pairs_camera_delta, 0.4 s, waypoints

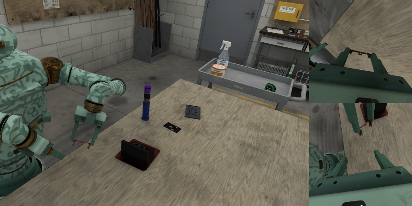R -358 167 818, 25 47 85, 84 33 -43, 81. L -274 141 891, -32 94 9, 90 28 33, 65. Base. Camera 784, 9 -86 -50

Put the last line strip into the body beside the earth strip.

R: position x=-3 y=-5 z=-8 rotation rx=-0.4 ry=-0.2 rz=+0.0 | L: position x=+48 y=+6 z=+38 rotation rx=+16.2 ry=-30.2 rz=-8.0 grip=-4 | base forward=+0 left=-1 turn_left=+0.0
